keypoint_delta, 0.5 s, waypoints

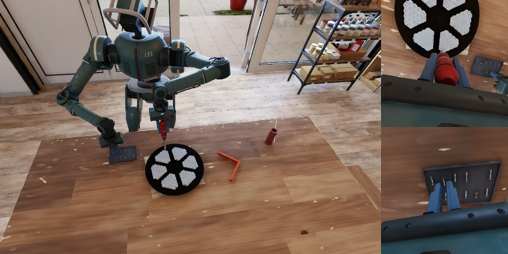R -379 952 645, 0 100 0, 94 0 34, 10. L -103 765 644, 5 97 -25, -98 0 -21, 30. Base. Camera 983, 3 75 66, 100 -4 0

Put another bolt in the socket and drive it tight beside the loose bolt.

R500500500 L499503500529501506471501494 B500500500
